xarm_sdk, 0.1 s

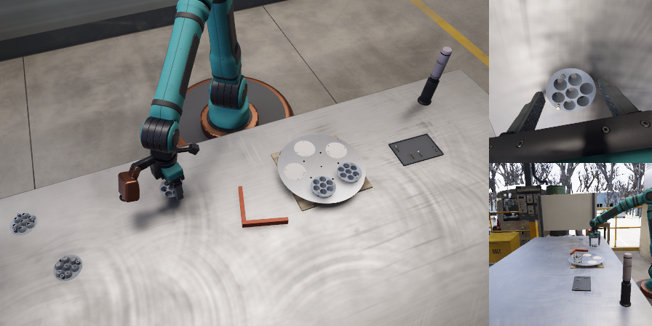R 650 -143 21, 0 0 -100, 81 59 0, 85. Base. Camera 1384 87 1046, -63 -1 -78, -2 100 0
arm.set_servo_cartesian([650.1, -143.3, 21.5, 179.9, 0.1, 126.3])
arm.set_gripper_position(653)
base.move(0.0, 0.0, 0.0)

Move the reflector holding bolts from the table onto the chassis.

arm.set_servo_cartesian([649.9, -143.1, 18.4, 179.8, 0.2, 126.3])
base.move(0.0, -0.1, 0.0)
